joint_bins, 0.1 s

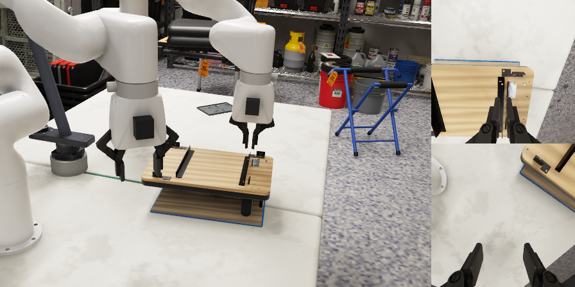R joints -8 -37 13 152 10 65 -128, 347 -292 210, 1 1 -100, 80 60 1, 63. L joints 67 19 -37 108 13 57 122, 507 36 165, 1 1 -100, 99 13 1, 10. Camera 670 -1010 610, -22 89 -40, 96 26 5

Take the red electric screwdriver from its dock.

117 129 124 125 125 130 142 179 128 118 124 141 122 123 130 29
